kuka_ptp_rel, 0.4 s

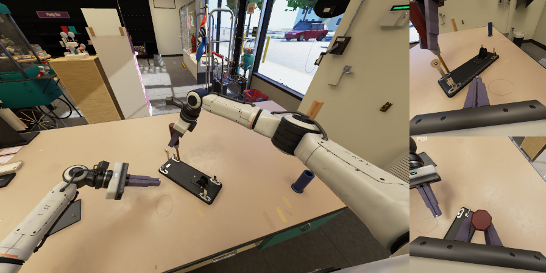R joints 79 14 -76 59 84 -66 -19, 645 3 152, 25 43 -87, 87 -49 0, 30. L joints 33 31 -31 73 -81 75 -80, 510 94 61, 2 -87 -50, -100 -3 0, 2. Torso joints 353. Base. Head -14 40. Camera 152 -21 573, 75 -19 -64, -25 -97 0

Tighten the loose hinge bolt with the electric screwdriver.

R: PTP_REL {A1 0.44, A2 0.18, A3 0.22, A4 0.45, A5 0.06, A6 -0.52, A7 0.35}
R: GRIP(0.1)
L: PTP_REL {A1 -0.07, A2 0.06, A3 0.01, A4 0.18, A5 -0.01, A6 -0.04, A7 0.07}
L: GRIP(0.4)
